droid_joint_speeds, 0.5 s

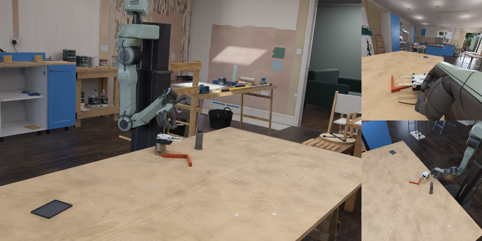R joints -106 -5 138 -56 -100 83, 158 418 108, 17 55 -82, 97 5 23, 1, tips 22 42 129, 24 71 130, 8 52 89, -13 48 80. Torso joints 505. Base. Camera 1710 1706 615, -76 -61 -22, -63 77 7

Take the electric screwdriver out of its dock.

[0.03, 0.00, 0.07, 0.28, 0.09, -0.67, 0.99, 0.000, 0.000, 0.000, 0.000, 0.000, 0.000, 0.000, 0.000, 0.000, 0.000, 0.000, 0.000, 0.000, 0.000, 0.000, 0.000]
